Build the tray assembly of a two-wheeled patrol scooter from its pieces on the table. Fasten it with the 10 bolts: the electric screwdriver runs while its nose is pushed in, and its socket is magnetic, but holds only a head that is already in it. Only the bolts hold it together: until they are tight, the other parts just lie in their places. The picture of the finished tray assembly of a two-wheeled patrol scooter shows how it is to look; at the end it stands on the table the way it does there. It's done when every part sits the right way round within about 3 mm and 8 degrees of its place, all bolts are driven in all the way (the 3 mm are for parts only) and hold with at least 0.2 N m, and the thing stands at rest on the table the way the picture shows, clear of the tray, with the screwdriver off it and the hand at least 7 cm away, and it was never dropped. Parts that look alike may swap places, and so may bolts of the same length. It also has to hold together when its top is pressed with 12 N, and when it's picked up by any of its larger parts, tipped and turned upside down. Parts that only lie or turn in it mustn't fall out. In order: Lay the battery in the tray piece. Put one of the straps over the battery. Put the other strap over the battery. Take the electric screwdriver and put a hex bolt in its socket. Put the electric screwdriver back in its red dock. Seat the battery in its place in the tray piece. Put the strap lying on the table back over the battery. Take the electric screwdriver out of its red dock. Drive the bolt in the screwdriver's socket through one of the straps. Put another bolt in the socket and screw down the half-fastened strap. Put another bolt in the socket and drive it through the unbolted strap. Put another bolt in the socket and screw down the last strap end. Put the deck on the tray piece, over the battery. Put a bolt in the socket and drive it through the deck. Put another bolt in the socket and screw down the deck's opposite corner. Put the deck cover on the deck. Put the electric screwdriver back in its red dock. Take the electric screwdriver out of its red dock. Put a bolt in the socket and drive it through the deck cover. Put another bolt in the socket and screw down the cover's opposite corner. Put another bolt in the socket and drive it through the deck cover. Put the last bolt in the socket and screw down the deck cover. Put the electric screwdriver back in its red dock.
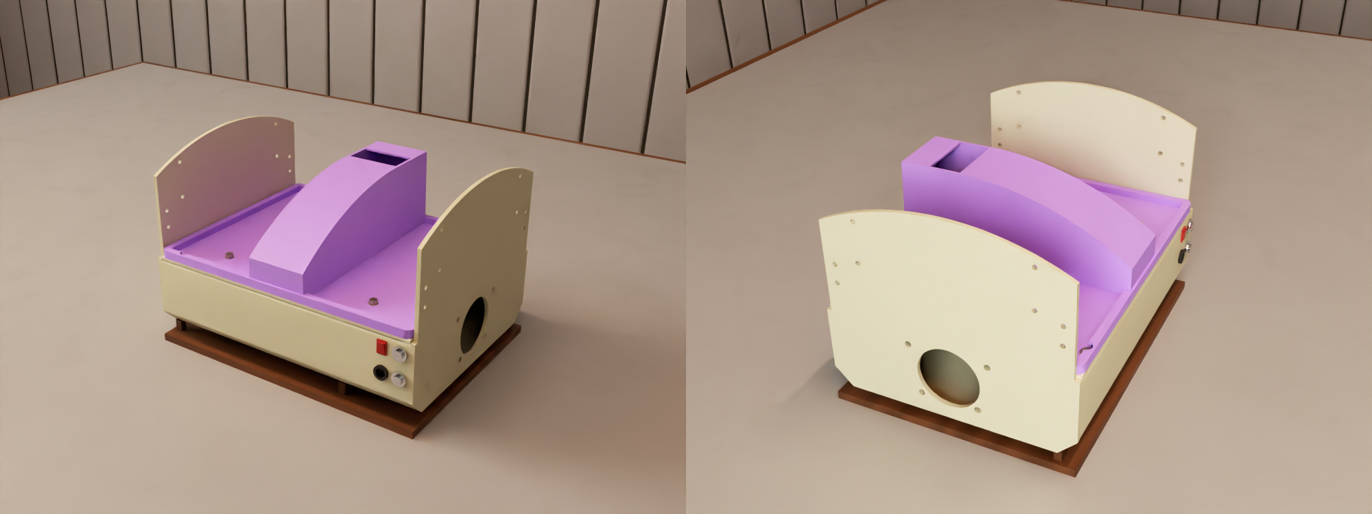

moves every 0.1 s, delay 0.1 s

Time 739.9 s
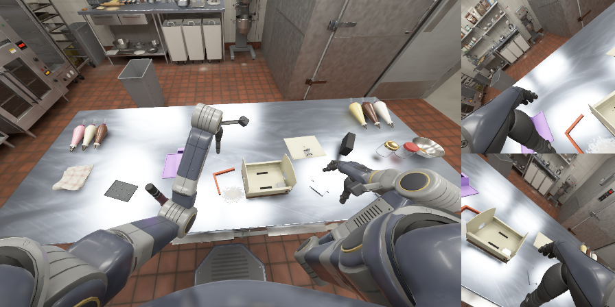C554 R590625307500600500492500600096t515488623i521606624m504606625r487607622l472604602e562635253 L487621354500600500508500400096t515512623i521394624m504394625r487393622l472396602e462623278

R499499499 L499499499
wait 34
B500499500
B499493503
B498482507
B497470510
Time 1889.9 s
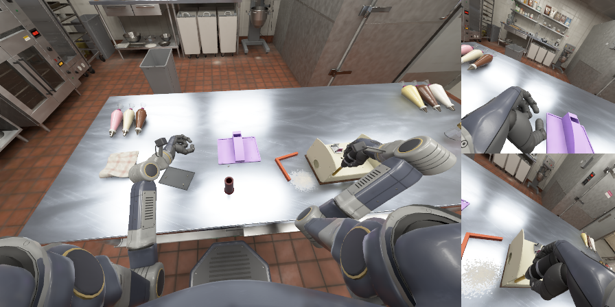C554 R612622330502600505526495597026t513527623i524568625m506569624r490543556l478542551e566630274 L460630355575550543550500413004t518467607i518440608m507457574r490460566l479461559e444636238

hold
Ri497485495
R501506499
hold
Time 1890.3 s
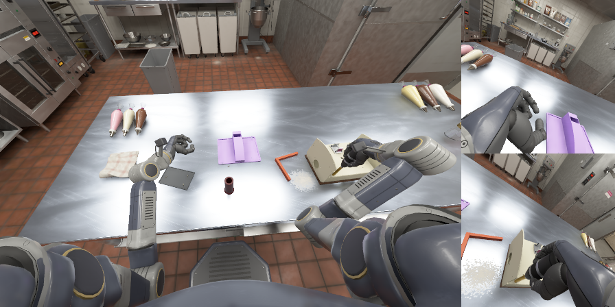C554 R612622330502600505526495597026t513527623i523568625m506569624r490543556l478542551e566630274 L460630355575550543550500413004t518467607i518440608m507457574r490460566l479461559e444636238

Rt505529489
R500507498m500486495
hold
hold
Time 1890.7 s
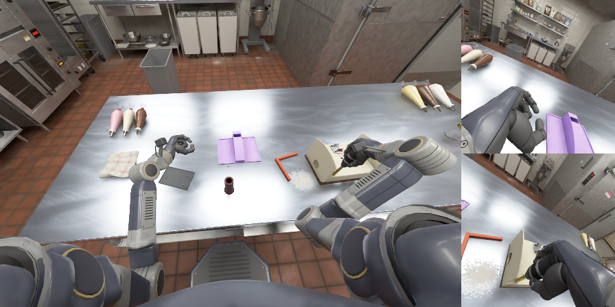C554 R612622330502600505526495597026t514527623i523568625m506569624r490543556l478542551e566630274 L460630355575550543550500413004t518467607i518440608m507457574r490460566l479461559e444636238

hold
hold
hold
hold
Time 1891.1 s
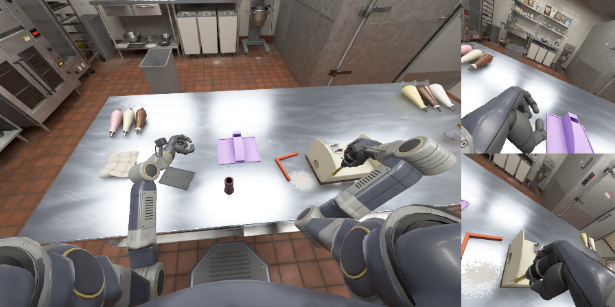C554 R612622330502600505526495597026t514527623i523568625m506569624r490543556l478542551e566630274 L460630355575550543550500413004t518467607i518440608m507457574r490460566l479461559e444636238

hold
hold
hold
Rt503529490
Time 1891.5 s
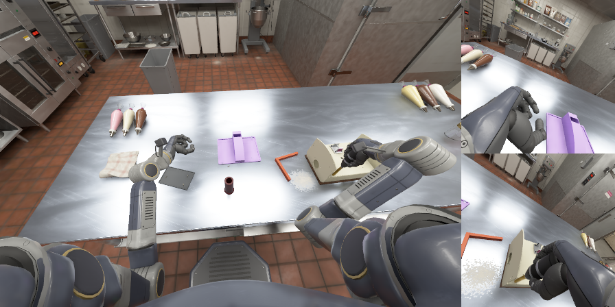C554 R612622330502600505526495597026t514527623i523568625m506569624r490543556l478542551e566630274 L460630355575550543550500413004t518467607i518440608m507457574r490460566l479461559e444636238

hold
hold
Rt504529489
hold
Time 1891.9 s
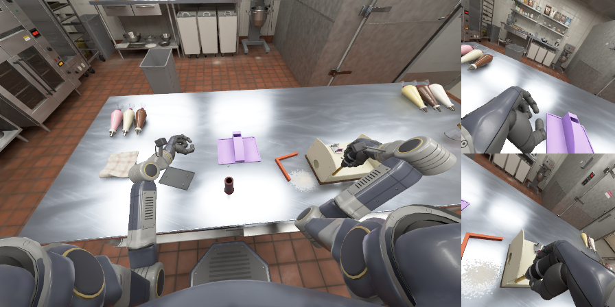C554 R612622330502600505526495597026t514527624i523568625m506569624r490543556l478542551e566630274 L460630355575550543550500413004t518467607i518440608m507457574r490460566l479461559e444636238

hold
Re502502492
hold
hold
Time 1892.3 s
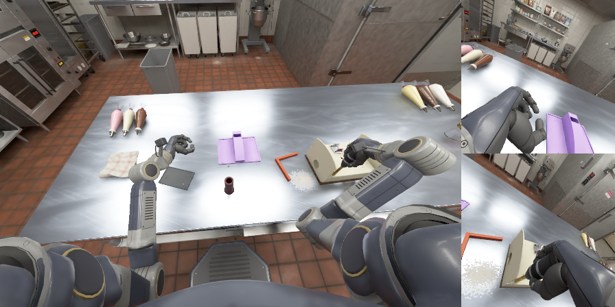C554 R612622330502600505526495597026t514527623i523568625m506569624r490543556l478542551e567630273 L460630355575550543550500413004t518467607i518440608m507457574r490460566l479461559e444636238

hold
R501505499
R501504499
R501502498
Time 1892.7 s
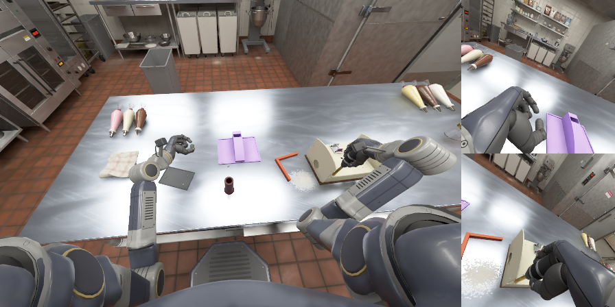C554 R612622330502600505526495597026t514527624i523568625m506569624r490543556l478542551e567630273 L460631355575550543550500413004t518467607i518440608m507457574r490460566l479461559e444636238

R500501498t503529489
hold
hold
hold
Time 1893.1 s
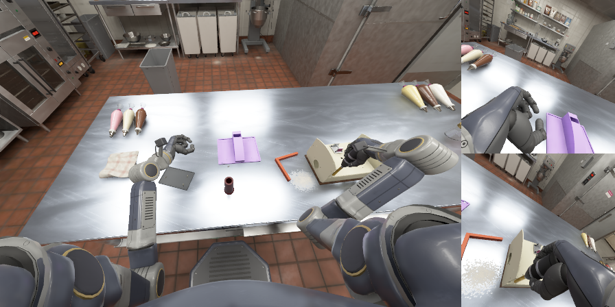C554 R612622330501600505526495597026t514527623i523568625m506569625r490543556l478542551e567630273 L460630355575550543550500413004t518467607i518440608m507457574r490460566l479461559e444636238

hold
hold
Ri499485496
hold
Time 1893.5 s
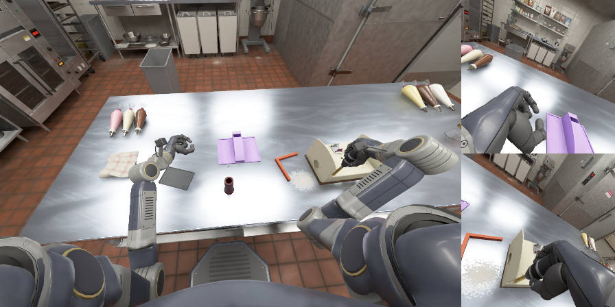C554 R612622330501600505526495597026t514527623i523568625m506569625r490543556l478542551e567630273 L460630355575550543550500413004t518467607i518440608m507457574r490460566l479461559e444636238

hold
hold
hold
hold
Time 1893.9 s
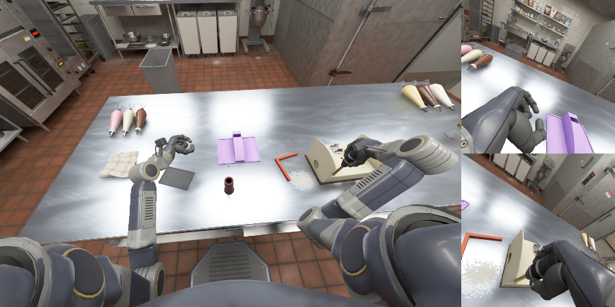C554 R612622330502600505526495597026t514527623i524568625m506569625r490543556l478542551e567630273 L460630355575550543550500413004t518467607i518440608m507457574r490460566l479461559e444636238

hold
Rt504529489
hold
hold
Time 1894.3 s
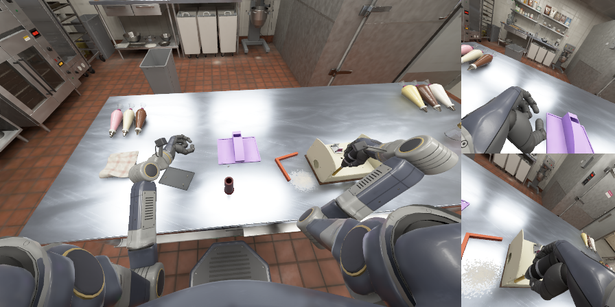C554 R612622330502600505526495597026t514527623i524568625m507569625r490543556l478542551e567630273 L460630355575550543550500413004t518467607i518440608m507457574r490460566l479461559e444636238

hold
hold
hold
hold
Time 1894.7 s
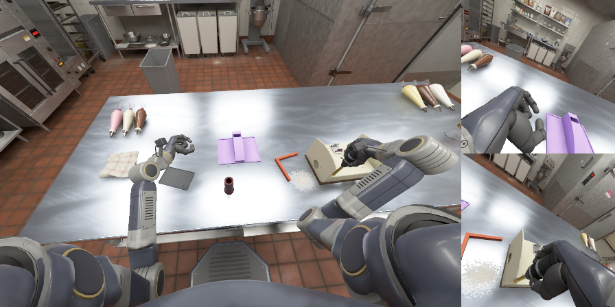C554 R612622330502600505526495597026t514527623i524568625m507569625r490543556l478542551e567630273 L460630355575550543550500413004t518467607i518440608m507457574r490460566l479461559e444636238

hold
hold
hold
hold
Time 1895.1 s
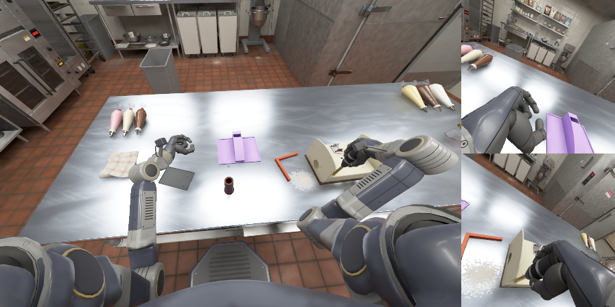C554 R612622330502600505526495597026t514527623i524568625m507569625r490543556l478542551e567630273 L460630355575550543550500413004t518467607i518440608m507457574r490460566l479461559e444636238

hold
hold
hold
hold
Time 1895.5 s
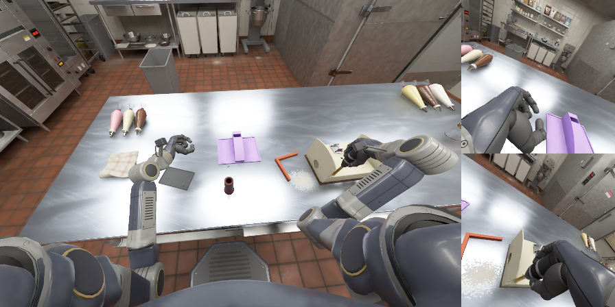C554 R612622330502600505526495597026t514527623i524568625m507569625r490543556l478542551e567630273 L460630355575550543550500413004t518467607i518440608m507457574r490460566l479461559e444636238

hold
Rt505529489
Ri497485495
hold
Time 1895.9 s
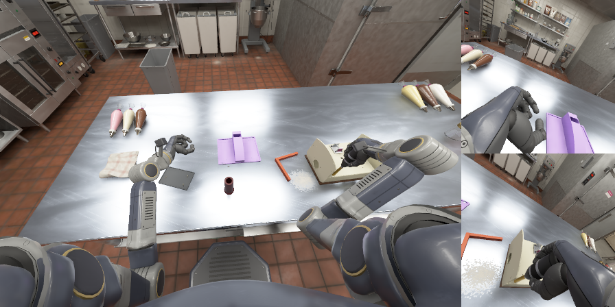C554 R612622330502600505526495597026t514527624i523568625m506569625r490543556l478542551e567630273 L460630355575550543550500413004t518467607i518440608m507457574r490460566l479461559e444636238

hold
Rt504529489
hold
hold
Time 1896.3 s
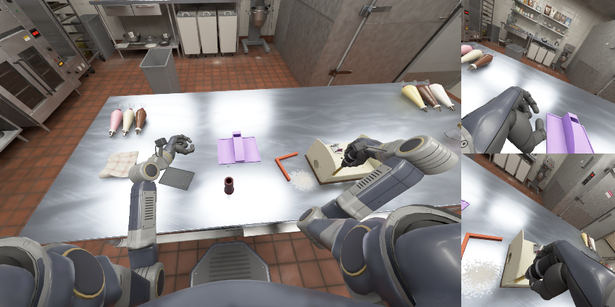C554 R612622330502600505526495597026t514527624i523568625m506569625r490543556l478542551e567630273 L460630355575550543550500413004t518467607i518440608m507457574r490460566l479461559e444636238

hold
hold
hold
hold
